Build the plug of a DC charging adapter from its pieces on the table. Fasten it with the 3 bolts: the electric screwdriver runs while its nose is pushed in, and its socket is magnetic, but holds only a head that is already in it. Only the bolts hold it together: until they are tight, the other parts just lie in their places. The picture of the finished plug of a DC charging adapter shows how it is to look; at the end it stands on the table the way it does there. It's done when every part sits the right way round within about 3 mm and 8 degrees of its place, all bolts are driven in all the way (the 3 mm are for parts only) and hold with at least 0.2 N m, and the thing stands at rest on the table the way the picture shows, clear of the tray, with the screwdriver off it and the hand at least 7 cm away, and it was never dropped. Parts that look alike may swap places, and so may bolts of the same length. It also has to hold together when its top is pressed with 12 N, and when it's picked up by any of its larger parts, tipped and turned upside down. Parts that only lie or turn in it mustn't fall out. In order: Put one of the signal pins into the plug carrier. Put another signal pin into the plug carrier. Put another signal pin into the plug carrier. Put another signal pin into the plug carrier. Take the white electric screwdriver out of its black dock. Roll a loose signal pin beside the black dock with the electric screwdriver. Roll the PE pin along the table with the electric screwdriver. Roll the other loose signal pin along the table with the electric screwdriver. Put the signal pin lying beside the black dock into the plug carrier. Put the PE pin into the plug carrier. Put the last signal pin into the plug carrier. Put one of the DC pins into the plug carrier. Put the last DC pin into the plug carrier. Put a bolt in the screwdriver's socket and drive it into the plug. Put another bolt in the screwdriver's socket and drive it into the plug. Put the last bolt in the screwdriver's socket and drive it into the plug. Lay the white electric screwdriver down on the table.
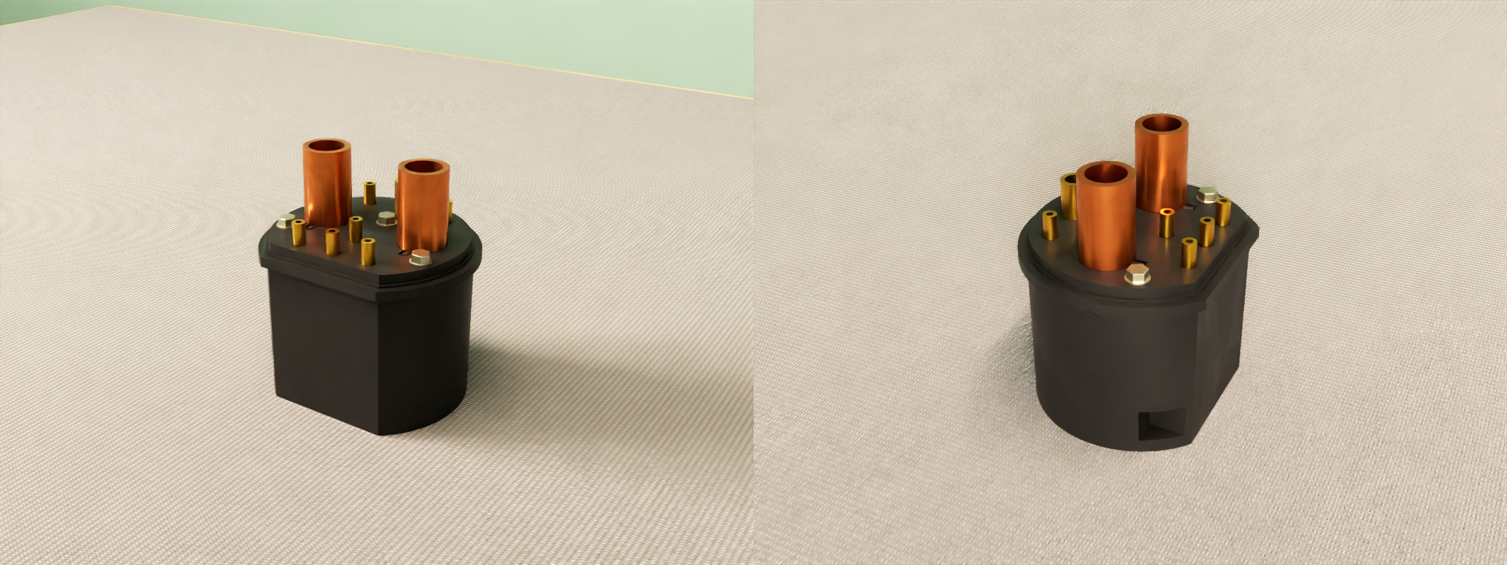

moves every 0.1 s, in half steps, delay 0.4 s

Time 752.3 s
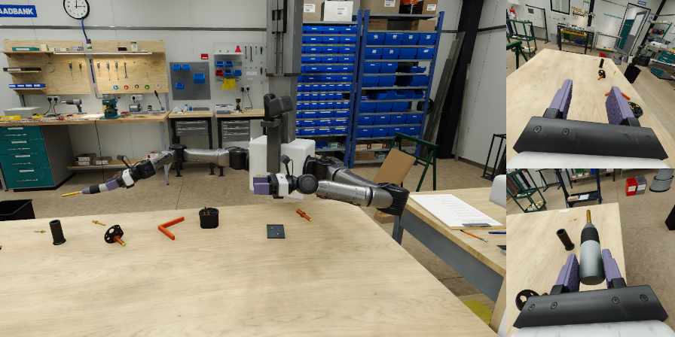C519 R327625570409532473472500596037e387612663 L496594489400500498498499600056e621611495

hold
hold
hold
hold
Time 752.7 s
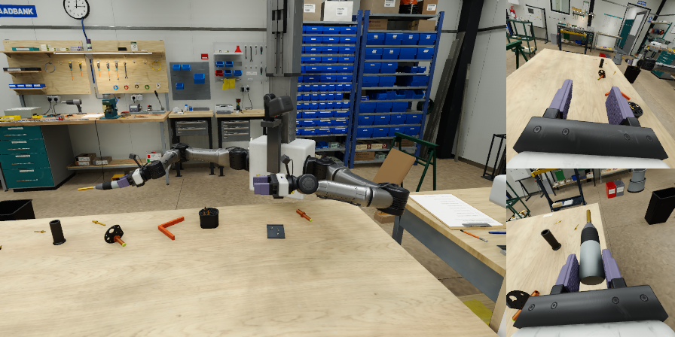C519 R334627581406531488487500599037e388612668 L496594489400500498498499600056e621611495

hold
B497498502
B488492512
B476484525
B467477535
R500500512501502502500 B464476537
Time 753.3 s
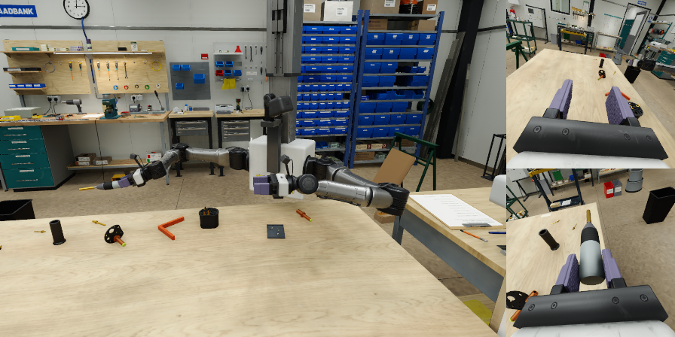C519 R335627581406531488488500599037e389612669 L496594489400500498498499600056e621611495

B469481530
B482490517
hold
hold
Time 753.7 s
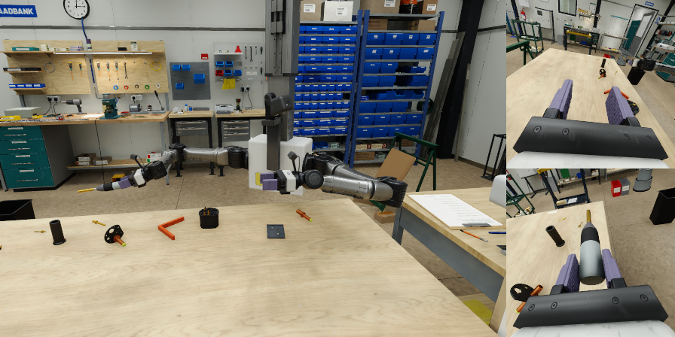C519 R336627578407531481480500598037e384612670 L505594499401500490490499599056e627611512

hold
hold
hold
hold
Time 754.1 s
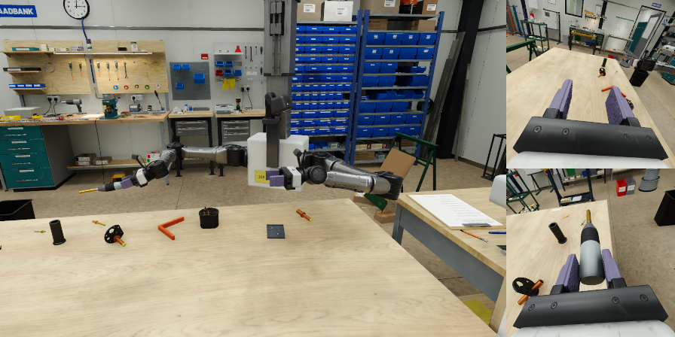C519 R338627578408531478476500597037e380612671 L509594506401500485485499599056e633611528

hold
hold
hold
hold
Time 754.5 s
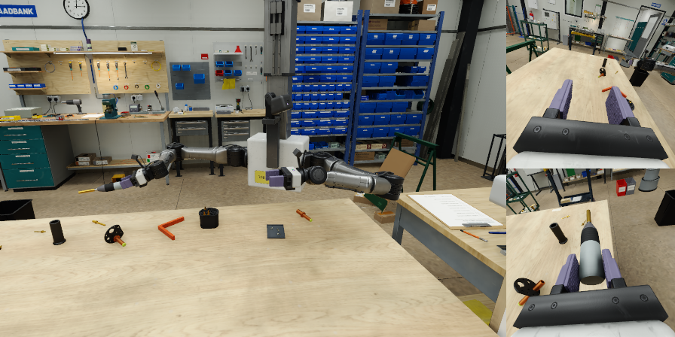C519 R338627578408531478477500597037e380612671 L509594506401500485485499599056e633611527

hold
hold
hold
R497498499
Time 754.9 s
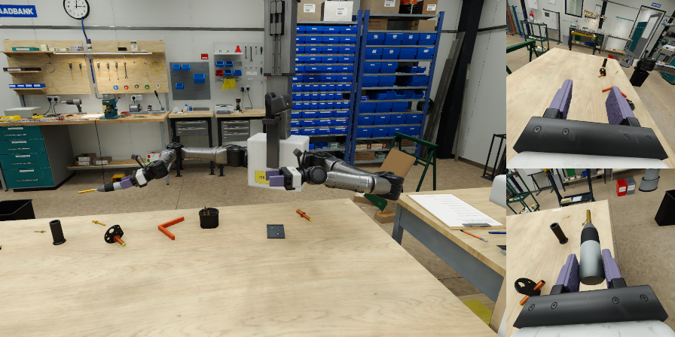C519 R338627577408531478476500597037e380612671 L509594505401500485485499599056e633611527

R486500499499496503500
R470500496499492503500
R446498494501488502500
R427498488501482502500
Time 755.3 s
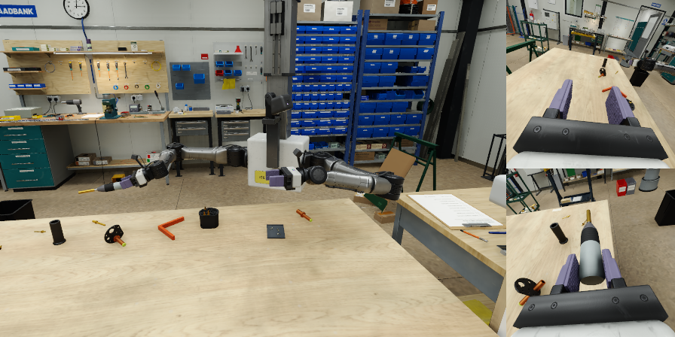C519 R338627577408531478476500597037e380612671 L509594505401500485485499599056e633611527

R413502487499478503500
R408508487498476501500
R409520489500474500500
R413532487501474502500
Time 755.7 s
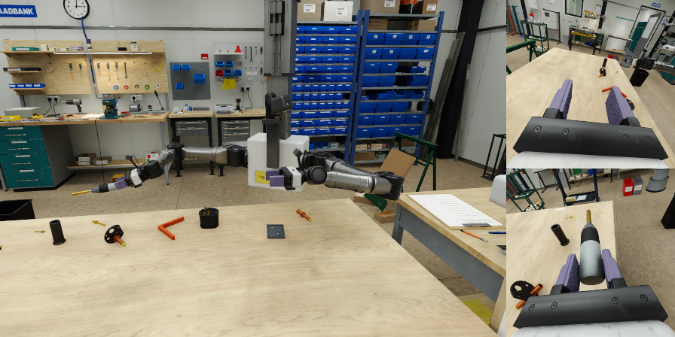C519 R329628576410531471469500595037e381612672 L509594506401500485485499599056e633611527

R420548488501478502500
R428560490500480500500
R433566491500478500500
R439566493500480500500
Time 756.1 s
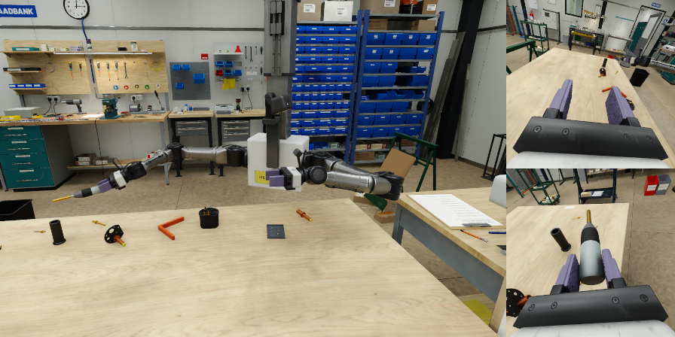C519 R310632574417532454452500588037e380612671 L509594506401500485485499599056e633611527

R451556495501486502500
R463544495500488500500
R468540495500490500500
R472530495498492501500
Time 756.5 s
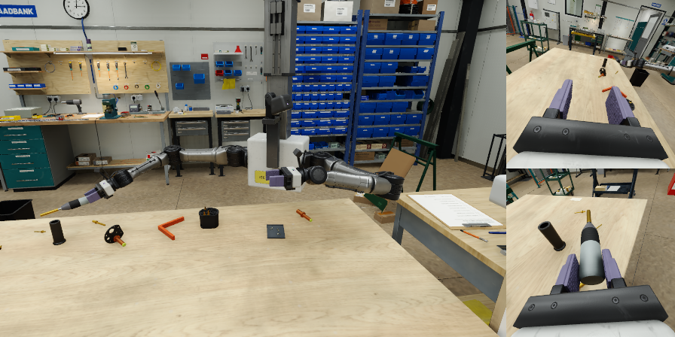C519 R295645571426533441437500578037e379614664 L509594506401500485485499599056e633611527

R476518498499494503500
R481502499
hold
hold
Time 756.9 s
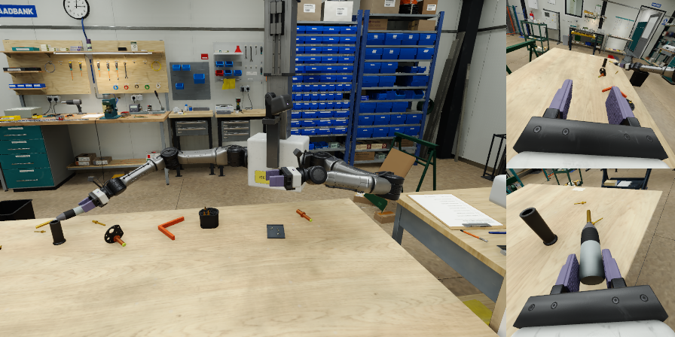C519 R287656570432534435431499572037e378616654 L509594506401500485485499599056e633611527

R497496502498500501500
hold
hold
hold
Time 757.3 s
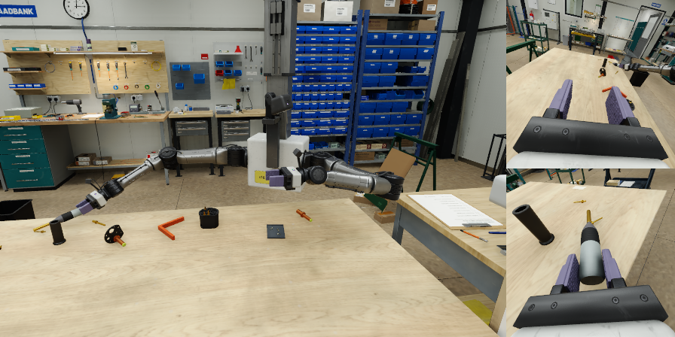C519 R285658570433534434429499571037e377614648 L509594505401500485485499599056e633611527

hold
hold
hold
hold
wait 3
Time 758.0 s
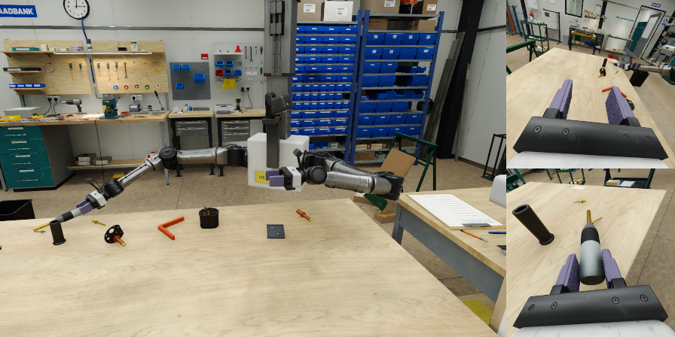C519 R285658570433534434429499571037e377614648 L509594506401500485485499599056e633611527

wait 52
R488500500
R476502498497500502500
R467502493
R464508493497500502500
R474514494
R487518498498500501500
R497516502
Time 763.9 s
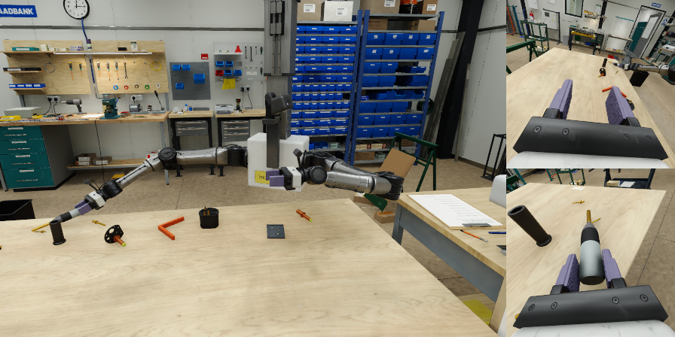C519 R282659570433533433429500571037e377614644 L509594506401500485485499599056e633611527

R501512502499498503500
R506504499499492503500
R515500498500486500500
R524500505502482499500
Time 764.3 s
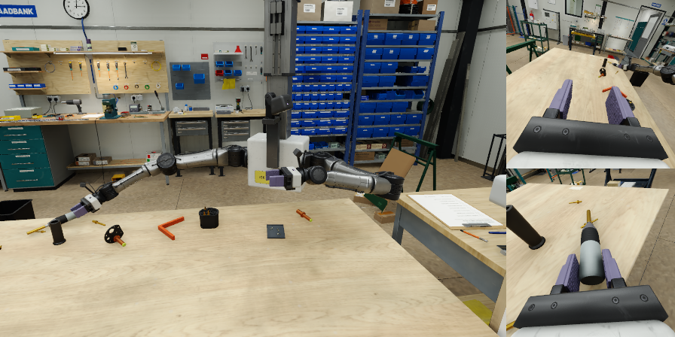C519 R278663569434533433429500570037e378619633 L509594505401500485485499599056e633611527

R525498516500480500500e495494537
R521500525500480500500
R516500532500480500500e497500536
R517500530500480500500
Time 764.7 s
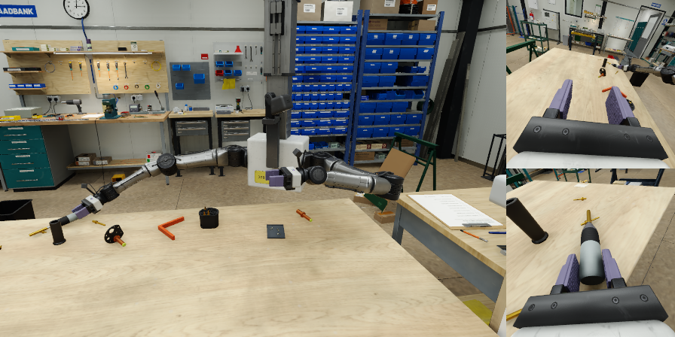C519 R280664569438532428424500565037e378620634 L509594505401500485485499599056e633611527

R518498531502480499500e497502536
R519498530502480499500
R518500531500482500500
R519500530500484500500
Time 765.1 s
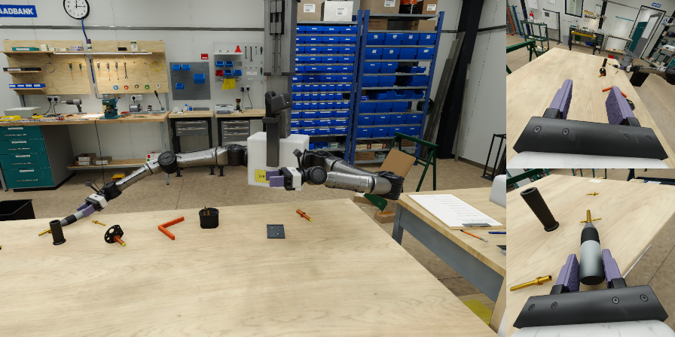C519 R284664575449531420416499554037e378619642 L509594505401500485485499599056e633611528

R518500531500484500500
R519498530500482500500
R520496532502484499500
R522496527502482499500
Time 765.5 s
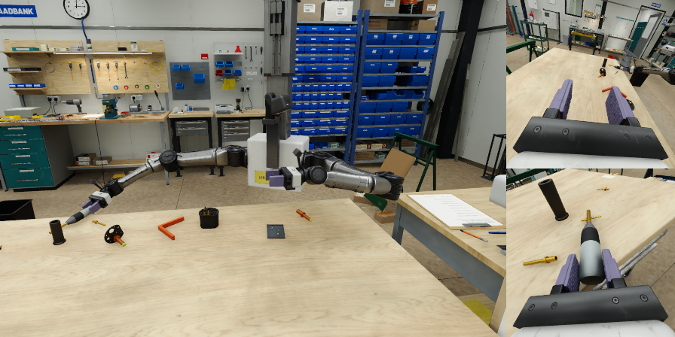C519 R289663581461532414409499541037e377619649 L509594506401500485485499599056e633611527

R526496522500478500500
R526496510500480500500
R522490499500486500500
R513482495500490500500
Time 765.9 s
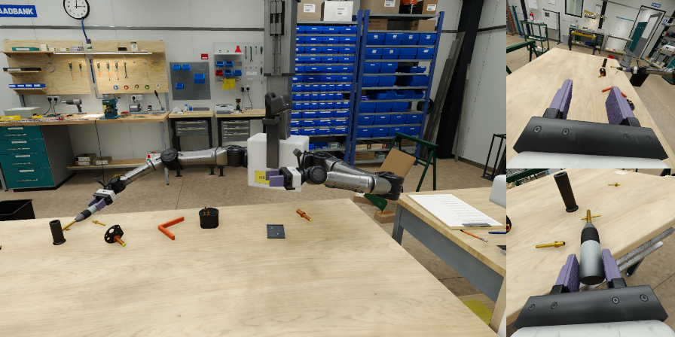C519 R293663588471532410405499530037e378618655 L509594506401500485485499599056e633611527

R503474498
R504470500
R510470501496500500500
R525476504
